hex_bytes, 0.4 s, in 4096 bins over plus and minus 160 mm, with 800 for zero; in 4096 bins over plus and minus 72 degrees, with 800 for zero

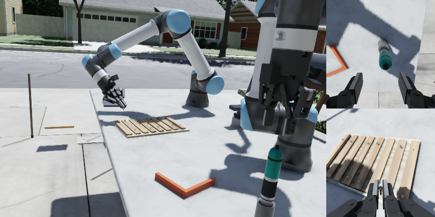R -173 345 1296, 66 63 -40, -65 22 -73, 6. L 257 165 564, 0 100 0, 31 0 -95, 56. Camera 443, 2 26 96, 100 -7 0

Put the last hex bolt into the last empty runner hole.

A54AA1ACA83891D6E7FF780080080080080080057F
